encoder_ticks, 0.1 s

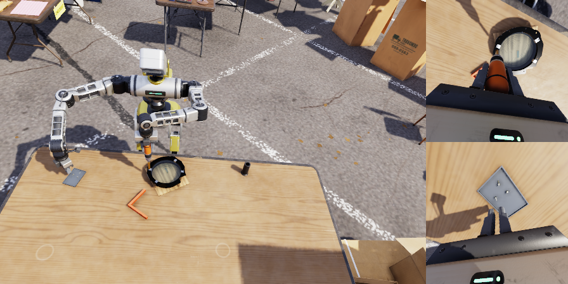R joints 86 65 -103 74 -87 74 -125, 469 -460 58, 0 0 -100, 71 70 0, 10. L joints 105 9 -92 80 -76 93 -103, 450 -14 251, -1 0 -100, -10 99 1, 37. Torso joints 371. Base. Camera 1431 153 1396, -67 12 -73, 5 99 12
3022,2784,878,2888,1058,2885,620,10,3238,2153,1006,2955,1185,3111,874,37,371,0,0,2048

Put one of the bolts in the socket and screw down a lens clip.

3022,2784,878,2889,1057,2886,622,10,3239,2155,1007,2962,1185,3111,879,27,371,0,0,2048
